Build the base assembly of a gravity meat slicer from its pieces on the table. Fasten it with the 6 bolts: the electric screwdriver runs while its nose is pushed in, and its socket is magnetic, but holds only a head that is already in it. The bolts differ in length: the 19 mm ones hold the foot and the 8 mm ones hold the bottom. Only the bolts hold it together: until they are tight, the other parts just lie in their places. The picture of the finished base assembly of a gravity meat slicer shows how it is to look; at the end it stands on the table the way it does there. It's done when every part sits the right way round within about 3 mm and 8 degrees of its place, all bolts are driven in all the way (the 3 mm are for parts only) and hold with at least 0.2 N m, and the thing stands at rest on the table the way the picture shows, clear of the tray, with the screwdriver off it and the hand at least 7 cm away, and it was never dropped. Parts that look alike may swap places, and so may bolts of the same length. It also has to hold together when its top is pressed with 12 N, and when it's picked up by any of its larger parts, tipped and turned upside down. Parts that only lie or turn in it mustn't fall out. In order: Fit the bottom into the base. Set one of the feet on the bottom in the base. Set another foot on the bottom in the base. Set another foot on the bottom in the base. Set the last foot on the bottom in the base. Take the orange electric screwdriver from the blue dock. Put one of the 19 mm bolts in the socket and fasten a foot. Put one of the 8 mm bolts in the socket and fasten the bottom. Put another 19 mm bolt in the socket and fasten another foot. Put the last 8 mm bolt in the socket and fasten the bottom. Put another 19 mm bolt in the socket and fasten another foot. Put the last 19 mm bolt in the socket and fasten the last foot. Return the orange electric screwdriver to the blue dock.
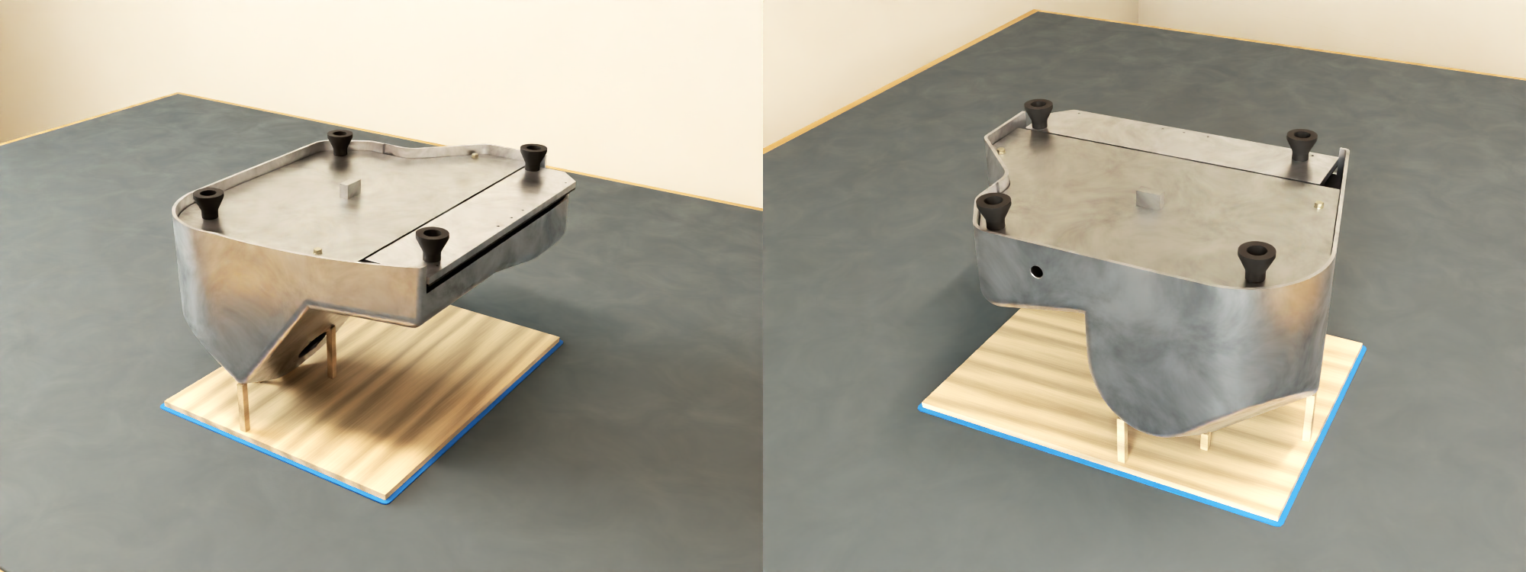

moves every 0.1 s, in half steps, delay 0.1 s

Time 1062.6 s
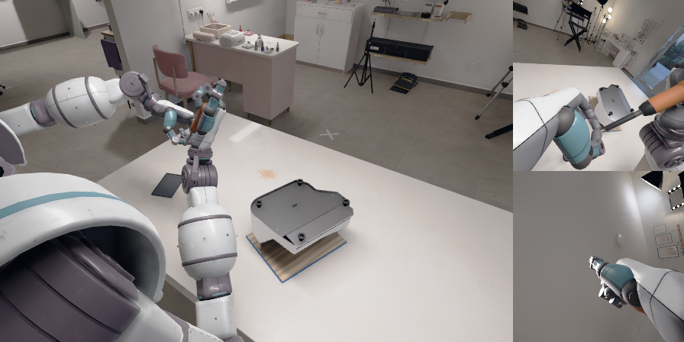C539 R462573423450417524582463544000t584617598i532552587m507555585e483685306 L448634445526559423417473451000t524451633i528435635m509445588e306612433

Lt500501500i500499500
hold
Lt500502500i500498500
Li500498500
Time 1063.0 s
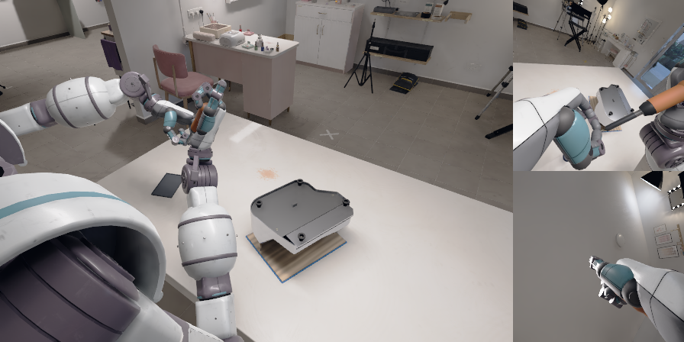C539 R462573423450417524582463544000t584617598i532552587m507555585e483685306 L448634445526559423417473451000t524452633i528434635m509445588e306613433

Lt500504500i499496500
Lt500508501i499492500m500500502
Lt500510501m500500503
Lt500506500i499495500
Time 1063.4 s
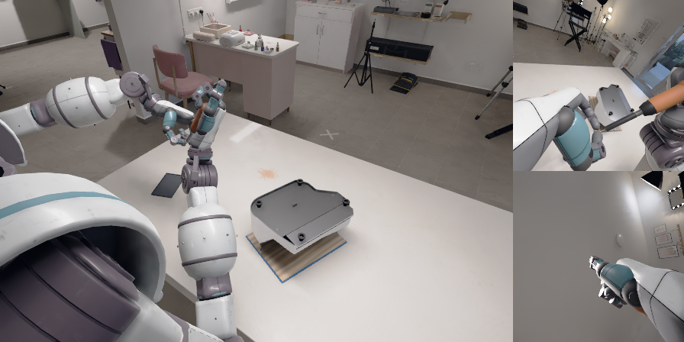C539 R462573423450417524582463544000t584617598i532552587m507555585e483685306 L448634445526559423417473451000t524456634i527430635m509445588e306613433

Lt500501499m500500503
Lt500497499
L500498500
L497492508
L493486518
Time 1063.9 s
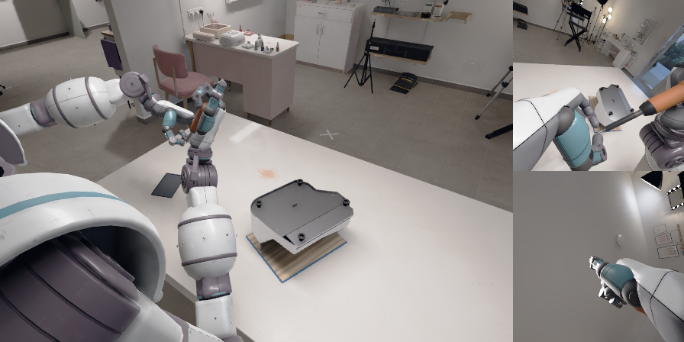C539 R462573423450417524582464544000t584617598i532552587m507555585e482685306 L448634445526559423417473451004t524459633i527425635m509445592e306613433

L490478529m500500501
R500500500 L488472535
R506506502498498496500 L492478529
R512514503494498492500 L499490518502500502500
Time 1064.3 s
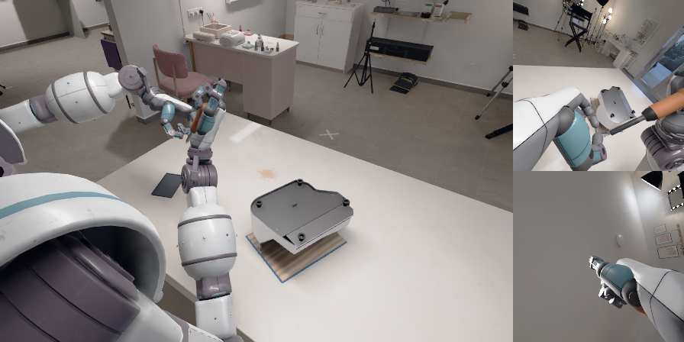C539 R462573423450417524582464544000t584617598i532552587m507555585e482685306 L446630450526559423417473451003t524459633i527425635m509446593e306611434

R524524505487496487500 L513502513508502503500
R534534506483494483500 L525506512514504505500
R547546511479492477500 L539514514522506507500
R555558515474492472500 L549522515529508510500
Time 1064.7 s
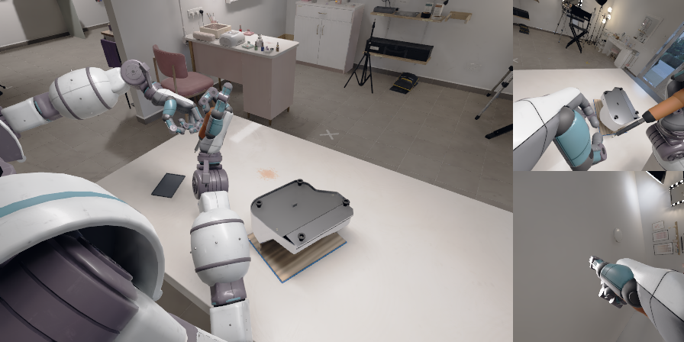C539 R466579424442423529577461550000t584617598i532553587m507555585e494683300 L448629454524563426417474451003t524459633i527425635m509446593e310612437

R561566516470490466500 L559532508535508512500
R565572518466490464500 L562540498541506514500
R561572516468490466500 L557548480543502511500
R551566513474492470500 L550554463543498509500
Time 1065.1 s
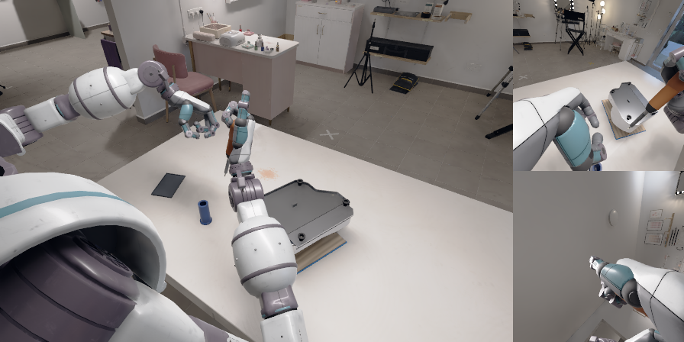C539 R478594429425445538564457564000t584617598i532553587m507555585e525669289 L460637457514581443416479450003t524459633i527425635m509446593e323615442

R539558512480494475500 L537560448541494510500
R527550510485496481500i500500496 L528562436539490508500
R516540507489496487500 L521562425536486506500
R508530503494498492500 L517564415536482504500
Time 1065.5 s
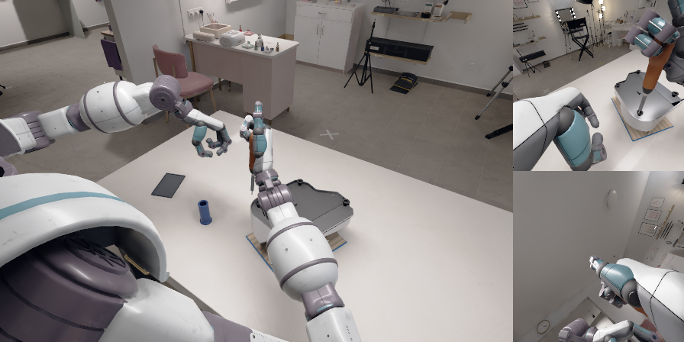C539 R486608431416464541553458573000t584617598i532552587m507555585e544653284 L468650448508595469420488442003t524459633i526425635m509445593e329620443

R502518500496500496500i500500496 L513566411534478504500
R500512500498500496500 L511566411532476504500
R500504500498500496500 L509562419528474504500e556574470
L508558429524474503500
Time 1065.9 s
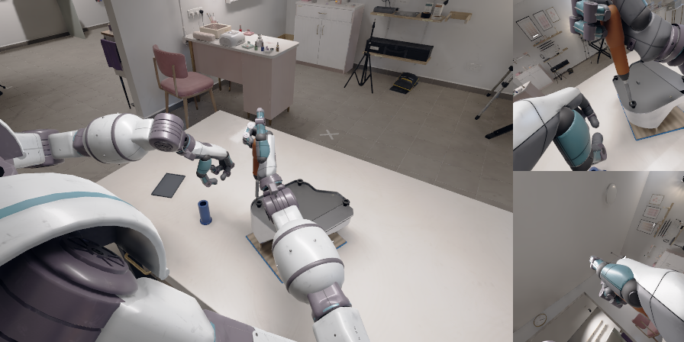C539 R487614432415468541552458575000t584617598i532552586m507555585e547650283 L472664431508600494430502429003t524459633i526425635m509446593e337633438

L506548441520476503500
L503538452516478503500
L502528464510482503500
L501520476506488502500
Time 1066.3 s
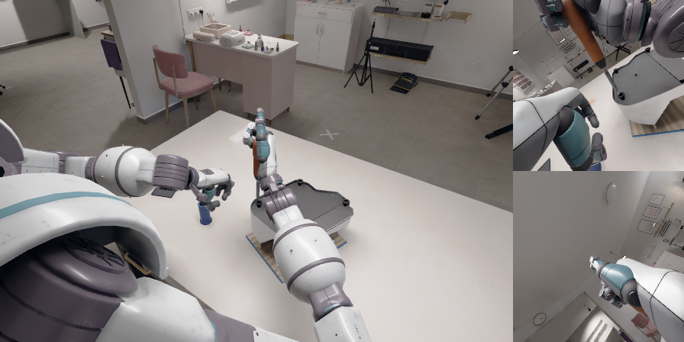C539 R488614432414469541551459575000t584617598i532552586m507555585e547650283 L473674420506599511444512418003t524459633i526425635m509446593e348647431

L499512488
hold
L498502498500500502500
hold
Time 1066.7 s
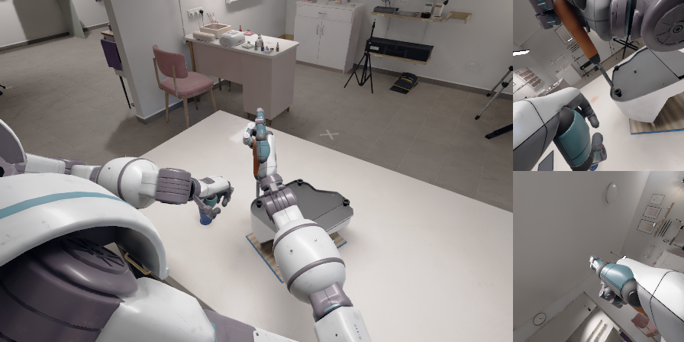C539 R488614432414469541551459575000t584617598i532552586m507555585e547650283 L473677417505599514448514416003t524459633i526425635m509446593e351651429

hold
hold
hold
hold
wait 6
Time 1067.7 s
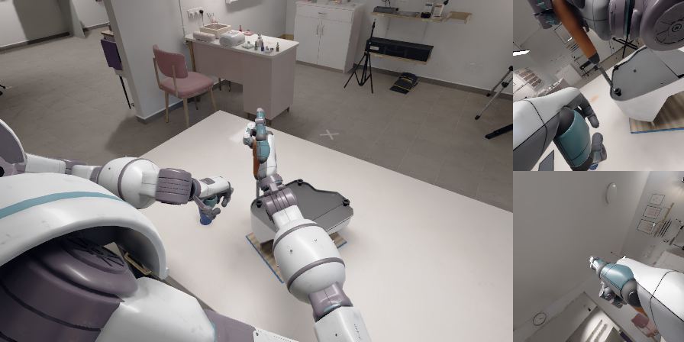C539 R488614432414469541551459575000t584617598i532552586m507555585e547650283 L473677417504599514448514416003t524459633i526425635m509446593e351651429

hold
hold
hold
hold
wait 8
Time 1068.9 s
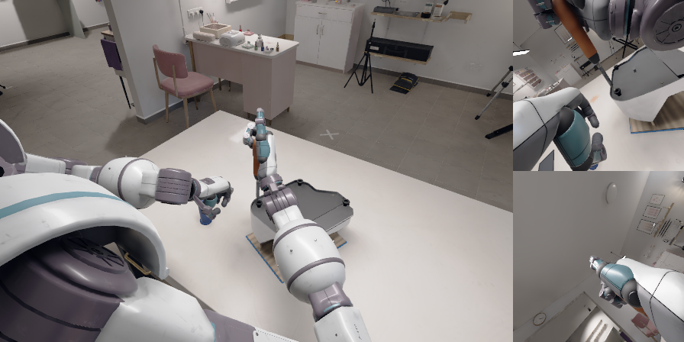C539 R488614432414469541551459575000t584617598i532552586m507555585e547650283 L473677417504599514448514416003t524459633i526425635m509446593e351651429

hold
hold
hold
hold
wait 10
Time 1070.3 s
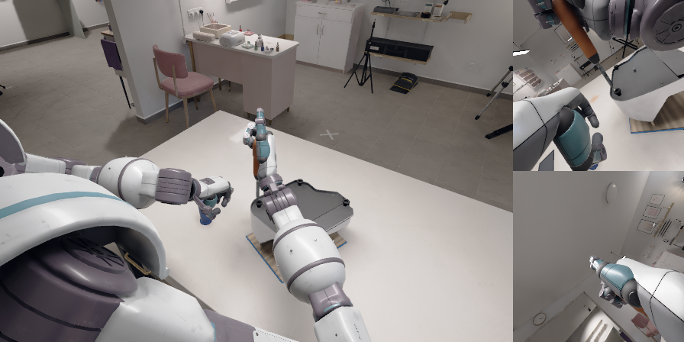C539 R488614432414469541551459575000t584617598i532552586m507555585e547650283 L473677417504599514448514416003t524459633i526425635m509446593e351651429

hold
hold
hold
hold
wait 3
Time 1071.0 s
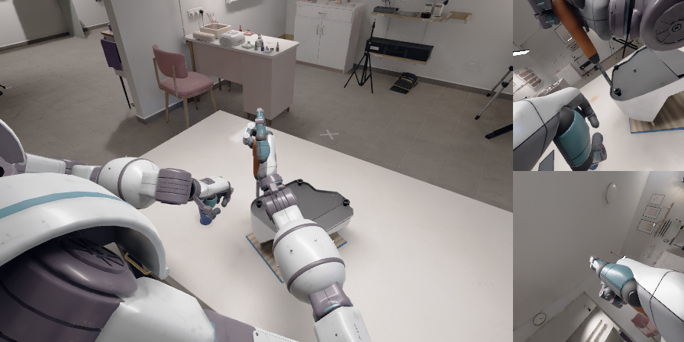C539 R488614432414469541551459575000t584617598i532552586m507555585e547650283 L473677417504599514448514416003t524459633i526425635m509446593e351651429

hold
hold
hold
hold
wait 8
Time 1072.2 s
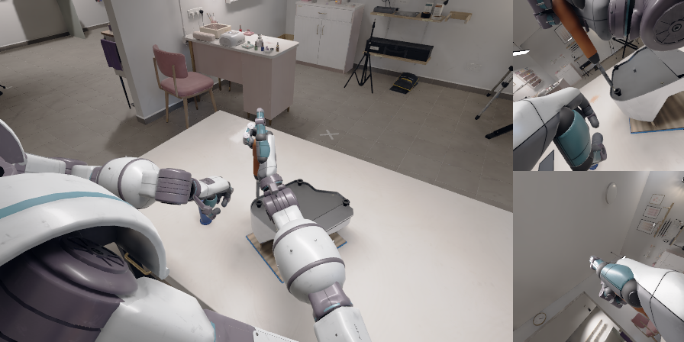C539 R488614432414469541551459575000t584617598i532552586m507555585e547650283 L473677417504599514448514416003t524459633i526425635m509446593e351651429

hold
hold
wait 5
L502498502498500500500
R498500500 L502498506494500500500
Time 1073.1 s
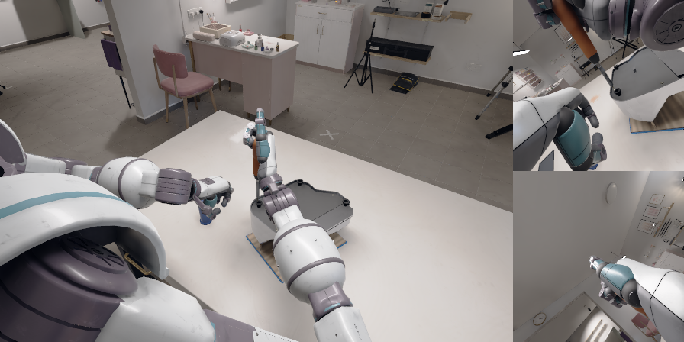C539 R488614432414469541551459575000t584617598i532552586m507555585e547650283 L473677417504599514448514416003t524459633i526425635m509446593e351651429

R498502500500500496500 L503500512486500501500
R498504500 L505502520478500503500e493484512
R498504500500500496500 L506504526470502504500
R498504500498500496500 L508504534464502504500
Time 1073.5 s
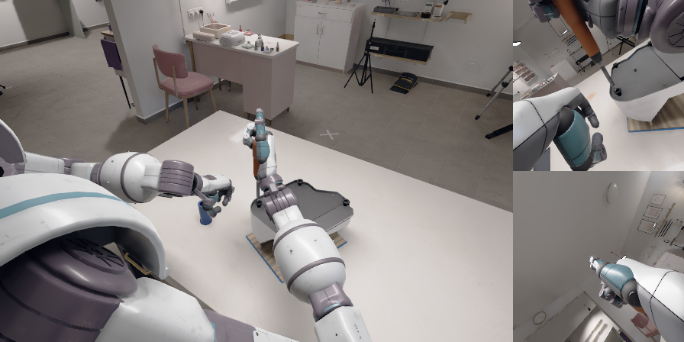C539 R487614432414470541551458575000t584617598i532552586m507555585e547650283 L474677418503600504448505415003t524459633i526425635m509446593e351649430

R500504500498500496500 L506508540456502505500
L509506544450502505500
L509508548448502505500
L509510550448502503500
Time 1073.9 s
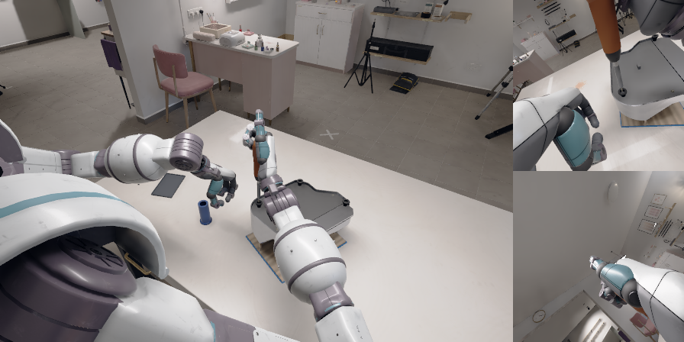C539 R487615432414471541550458575000t584617598i532552586m507555585e548649283 L475679424500598478447481417003t524459633i526425635m509446593e349646433

L511512549446502503500
L513510547446504503500
L515508545450504503500
L514506539456502503500
